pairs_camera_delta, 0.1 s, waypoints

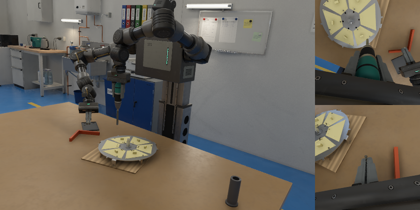R -391 97 1437, 12 83 -54, -98 2 -20, 2. L -202 -49 1306, -7 96 26, -93 -16 34, 36. Base. Camera 1353, 7 -96 -26

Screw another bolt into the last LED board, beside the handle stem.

R: position x=+79 y=+8 z=-42 rotation rx=-23.7 ry=-18.1 rz=-13.3 grip=-2 | L: position x=-69 y=-22 z=+19 rotation rx=-0.9 ry=+9.6 rz=+2.8 grip=-36 | base forward=+0 left=+0 turn_left=+0.0
